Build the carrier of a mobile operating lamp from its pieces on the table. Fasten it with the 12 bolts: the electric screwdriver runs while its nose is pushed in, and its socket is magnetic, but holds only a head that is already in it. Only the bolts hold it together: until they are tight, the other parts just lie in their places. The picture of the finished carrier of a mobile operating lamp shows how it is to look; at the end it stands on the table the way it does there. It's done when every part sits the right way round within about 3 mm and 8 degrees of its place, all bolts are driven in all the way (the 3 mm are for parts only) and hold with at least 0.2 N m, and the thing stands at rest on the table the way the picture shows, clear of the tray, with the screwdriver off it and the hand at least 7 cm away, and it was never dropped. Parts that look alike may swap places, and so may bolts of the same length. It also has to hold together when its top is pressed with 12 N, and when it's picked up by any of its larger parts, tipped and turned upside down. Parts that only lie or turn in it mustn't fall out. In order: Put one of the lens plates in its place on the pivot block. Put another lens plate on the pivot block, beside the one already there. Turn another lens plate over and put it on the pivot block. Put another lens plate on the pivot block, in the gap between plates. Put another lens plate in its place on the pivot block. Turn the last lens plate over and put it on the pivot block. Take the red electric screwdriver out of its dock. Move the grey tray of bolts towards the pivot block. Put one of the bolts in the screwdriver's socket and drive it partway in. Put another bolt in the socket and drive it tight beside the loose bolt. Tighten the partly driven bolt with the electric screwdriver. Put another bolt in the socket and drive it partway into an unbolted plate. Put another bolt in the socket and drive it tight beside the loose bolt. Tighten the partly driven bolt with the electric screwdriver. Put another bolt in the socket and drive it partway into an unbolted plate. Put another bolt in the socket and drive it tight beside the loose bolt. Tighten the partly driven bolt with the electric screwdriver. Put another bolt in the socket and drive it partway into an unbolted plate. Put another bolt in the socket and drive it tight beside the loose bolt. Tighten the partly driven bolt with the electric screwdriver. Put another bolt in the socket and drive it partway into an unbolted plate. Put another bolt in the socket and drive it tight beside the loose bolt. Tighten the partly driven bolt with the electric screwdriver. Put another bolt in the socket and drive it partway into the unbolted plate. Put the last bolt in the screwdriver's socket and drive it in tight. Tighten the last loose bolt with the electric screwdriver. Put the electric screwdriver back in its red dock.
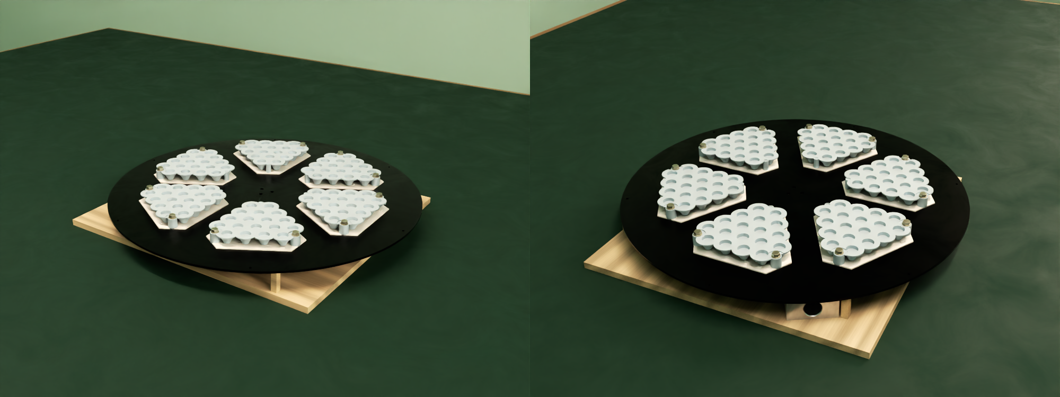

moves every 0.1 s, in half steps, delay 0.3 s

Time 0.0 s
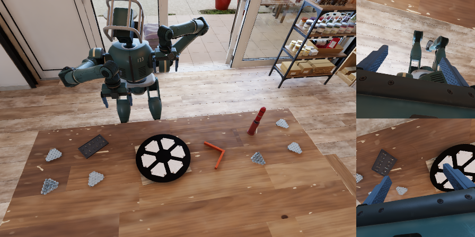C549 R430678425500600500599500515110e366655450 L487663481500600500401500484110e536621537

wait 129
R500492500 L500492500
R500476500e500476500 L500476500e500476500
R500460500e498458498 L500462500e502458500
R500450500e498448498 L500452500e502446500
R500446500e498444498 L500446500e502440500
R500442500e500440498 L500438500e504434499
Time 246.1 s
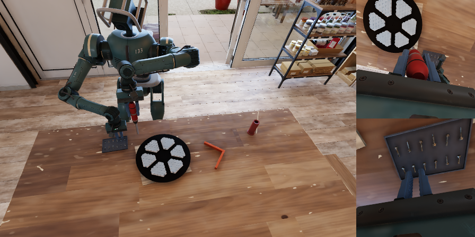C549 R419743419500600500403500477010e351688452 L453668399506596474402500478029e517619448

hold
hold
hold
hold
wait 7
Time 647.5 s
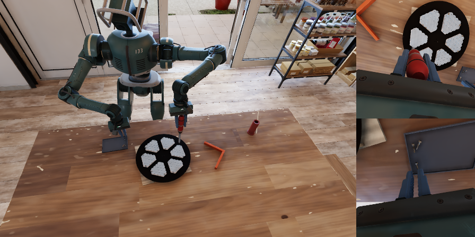C549 R425738420505600501404505474010e353685450 L509693403505597474402500478029e555630474

R500508502
hold
hold
R500500500
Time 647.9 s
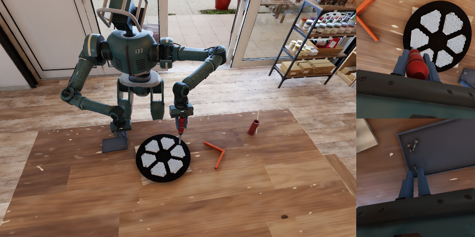C549 R425743421500600501402500479010e356687450 L510695403506597474402500479029e555631474

hold
hold
hold
hold
R500500500
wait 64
L500502500
L500504498
L500504498
L500504500
Le504510497
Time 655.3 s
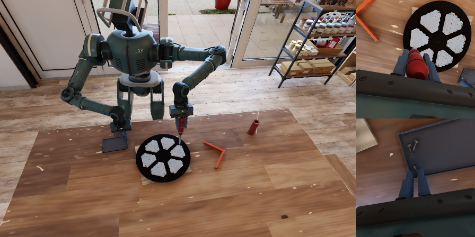C549 R425743421500600501402500479010e356687450 L510695403506596474402500479029e555631474

L498502500
L498502500
L498502500
L500502500
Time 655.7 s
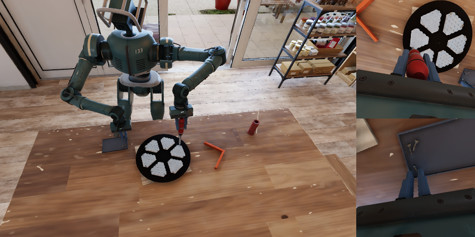C549 R425743420500600501402500479010e356686450 L510696402506597474402500479029e555632473

hold
L500500500
hold
hold
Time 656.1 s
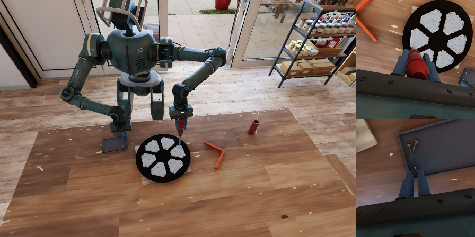C549 R425743421500600501402500479010e356686450 L509697402506597474402500479029e555633473

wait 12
R500500500500500500490
R498506500 L500500502
R498512500 L502502502
R498514500 L502504500
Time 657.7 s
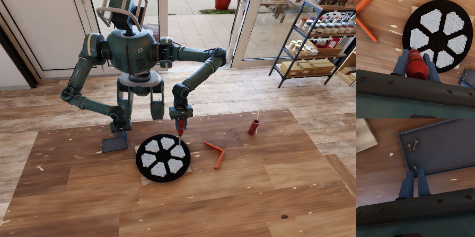C549 R425743420500600501402500479010e356686450 L510697402506597474402500479029e555633473

R500512500 L502504500
R500508502 L500504500
R500504502
R494504501 L500502502
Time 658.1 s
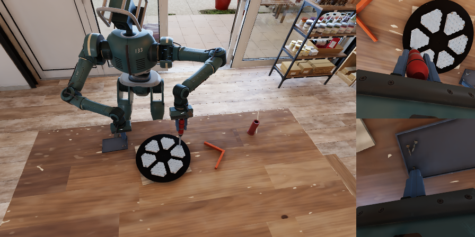C549 R425745420500600501402500479000e356687450 L510698402506597474402500479029e555633473

R490504500
R488506500 L500502500
R488506500
R490502500
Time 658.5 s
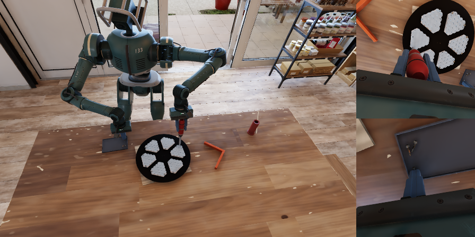C549 R424745420500600500402500479000e356687450 L510699403506596474402500479029e555633473

R496498501
R500490500
R504482499500500500514
R502486500500500500510
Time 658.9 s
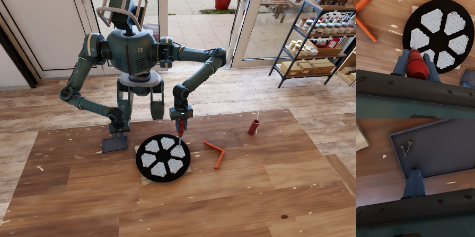C549 R422745420500600500402500479000e354687451 L510699403506596474402500479029e555633473

R502494500
hold
hold
hold
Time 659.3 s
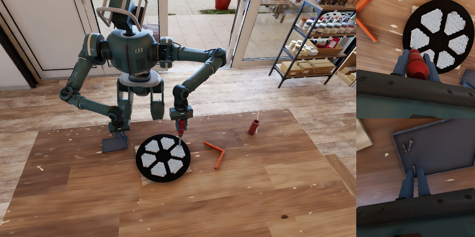C549 R423743420500600501402500479010e354686450 L510699403506596474402500479029e555633473

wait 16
R500504500 L500504502
R500506502
R500510502 L502508502
R500512502 L502508502
R500514500 L500508502
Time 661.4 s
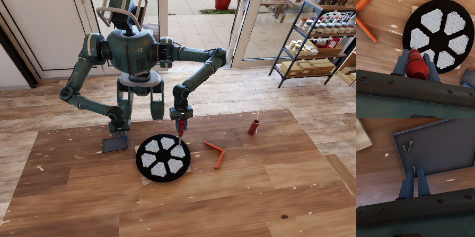C549 R423743420500600501402500479010e354686450 L510699403506596474402500479029e555634473

R500512500
R500508500
R500504498 L500506502
hold
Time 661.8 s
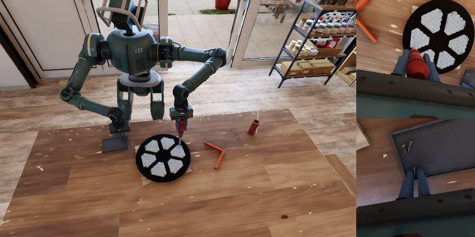C549 R423746421500600501402500479010e354687451 L510699403506596474402500479029e556634474

R502502500
R502502500500500500503
R502502500500500500497
L500508502
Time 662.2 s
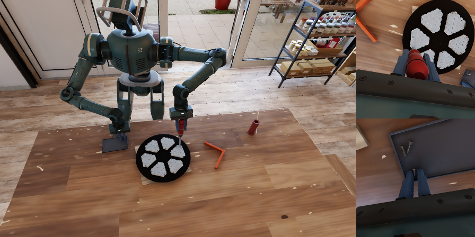C549 R423747420500600501402500479010e354688451 L510699403506596474402500479029e556634474

hold
hold
hold
R500502498
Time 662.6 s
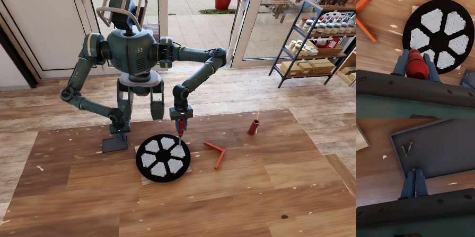C549 R423747420500600500402500479004e355688451 L510699403506596473402500479029e556634474

L500508500
R501500496
hold
R503502495
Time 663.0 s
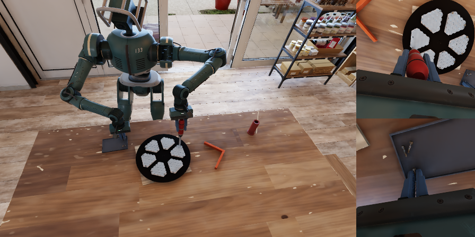C549 R423747420500600501402500479004e355688451 L510699403506596473402500479029e556634474

hold
L502508500
R500502498500500500495
hold
